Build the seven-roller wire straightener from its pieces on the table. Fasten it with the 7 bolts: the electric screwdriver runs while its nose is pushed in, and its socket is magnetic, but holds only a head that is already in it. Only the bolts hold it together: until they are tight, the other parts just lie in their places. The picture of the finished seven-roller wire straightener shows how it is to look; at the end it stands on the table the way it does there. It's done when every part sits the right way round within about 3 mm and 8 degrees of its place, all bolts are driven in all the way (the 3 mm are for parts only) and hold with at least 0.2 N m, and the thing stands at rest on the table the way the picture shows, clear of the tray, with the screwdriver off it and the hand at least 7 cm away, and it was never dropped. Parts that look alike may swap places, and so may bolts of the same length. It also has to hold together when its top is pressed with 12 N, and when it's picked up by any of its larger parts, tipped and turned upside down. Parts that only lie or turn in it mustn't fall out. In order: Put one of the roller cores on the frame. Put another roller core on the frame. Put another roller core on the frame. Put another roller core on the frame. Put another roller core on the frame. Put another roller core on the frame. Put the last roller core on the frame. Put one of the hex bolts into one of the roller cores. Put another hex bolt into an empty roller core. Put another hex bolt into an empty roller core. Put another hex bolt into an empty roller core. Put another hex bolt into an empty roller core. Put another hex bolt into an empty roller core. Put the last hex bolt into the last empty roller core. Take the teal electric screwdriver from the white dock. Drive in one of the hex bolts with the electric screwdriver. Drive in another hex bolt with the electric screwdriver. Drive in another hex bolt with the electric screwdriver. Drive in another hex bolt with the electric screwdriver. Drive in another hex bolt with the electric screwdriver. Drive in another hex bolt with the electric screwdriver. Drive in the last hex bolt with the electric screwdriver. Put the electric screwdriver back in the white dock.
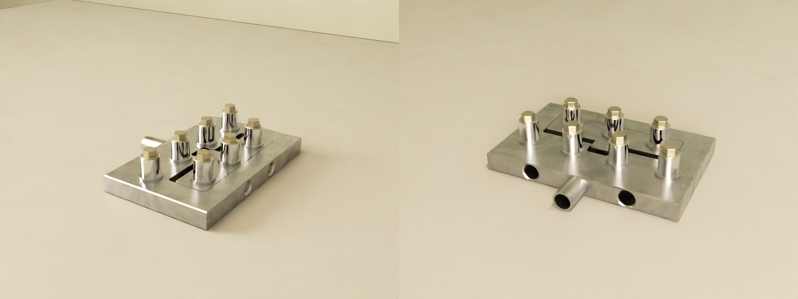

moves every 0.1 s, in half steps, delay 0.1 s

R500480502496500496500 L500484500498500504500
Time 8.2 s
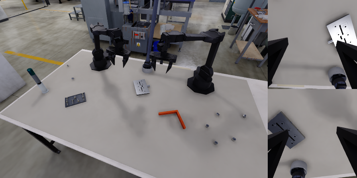C545 R472624427499600502405499532066 L538624410502600501405502533066

hold
hold
hold
R498480500
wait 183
L504486498498500506490
L514488496
L528490490496498506500
L548490480494496508500
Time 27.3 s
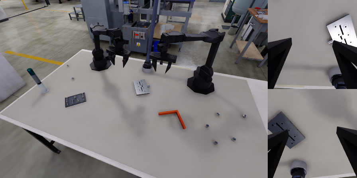C545 R472624427499600502405499532066 L539625410502600501406502533056

L566494470492494510500
L588502458490490514500
L604512452486488514500
L616518446484486516500
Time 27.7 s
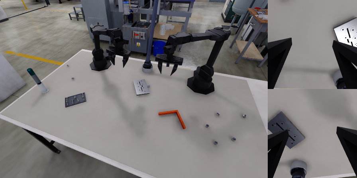C545 R472624427499600502405499532066 L548627406499600498405500530056

L620526446482484516500
L620532444482482514500
L618540442480478514500
L616544440480476512500
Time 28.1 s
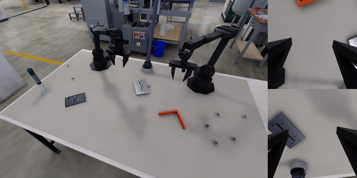C545 R472624427499600502405499532066 L566633397493599490403496522056

L614548440482474510500
L612550438482474506500
L612550438482472504500
L614552438482470502500
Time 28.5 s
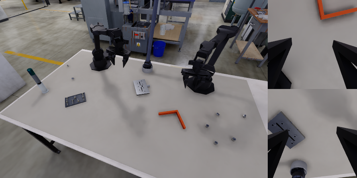C545 R472624427499600502405499532066 L584642388492598481401494509056

L616554440484470502500
L616560442488470498500
L616566446492470496500
L616570456494472494500
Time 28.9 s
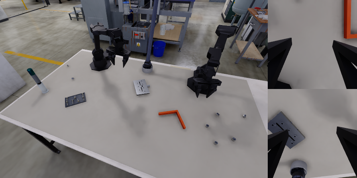C545 R472624427499600502405499532066 L601652379496596473400494493056

L616576466498472494500
L616578474500472494500
L612578478500474494500
L604574480502476494500
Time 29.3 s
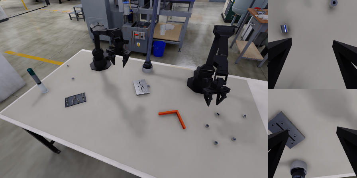C545 R472624427499600502405499532066 L619664374503596473402497478056

L590568484502480496500
L570558488502484498500
L550546492500488498500
L530532494500492498500
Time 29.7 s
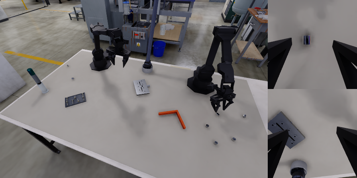C545 R472624427499600502405499532066 L633674372508597475405500467056

L516520496
L508510498
hold
hold
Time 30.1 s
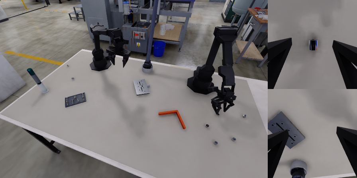C545 R472624427499600502405499532066 L635678371509597476406501466056

hold
hold
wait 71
L504496496498498500474
L502494492
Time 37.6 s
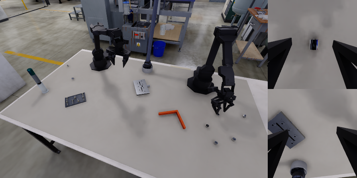C545 R472624427499600502405499532066 L635678372509597476406501466056

L502490488500498502500
L502488486506500502500
L500484484514498502500
L502486486522498504500
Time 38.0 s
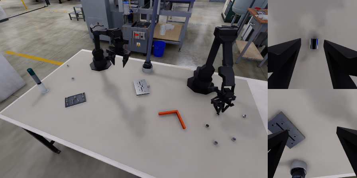C545 R472624427499600502405499532066 L635679372509597478406501466030

L500486488532496506500
L500488488536496508500
L500488490540494510500
L500488490542494514500
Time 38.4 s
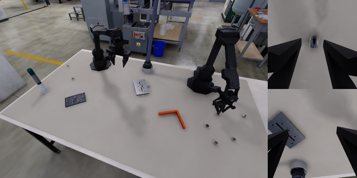C545 R472624427499600502405499532066 L635678372507600495406505465030

L500488490542494516500
L500488490542494518500
L500488490540494520500
L500488490540496522500
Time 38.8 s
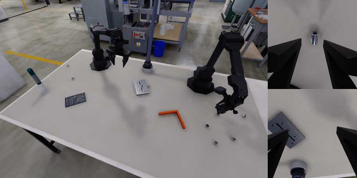C545 R472624427499600502405499532066 L634678372499598520407506465030

L500488490540496524500
L500488490538496524500
L500490492536496524500
L500492490530496522500
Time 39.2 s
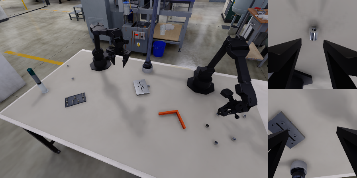C545 R472624427499600502405499532066 L634677372488590542407504464030

L502494490526498520500
L502496490518498514500
L502498490510498510500
hold
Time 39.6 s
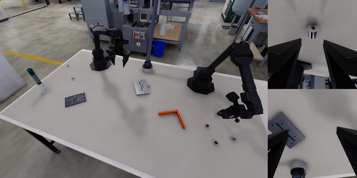C545 R472624427499600502405499532066 L633677372478579557407500463030

hold
L504492490498500502500
L504492490
hold
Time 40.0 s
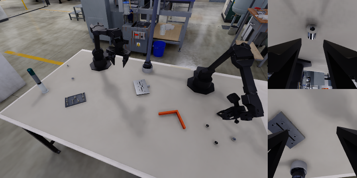C545 R472624427499600502405499532066 L633678372476577559407499463030

hold
hold
L504492490
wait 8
L504500494
L506512500498500498500
L508524504
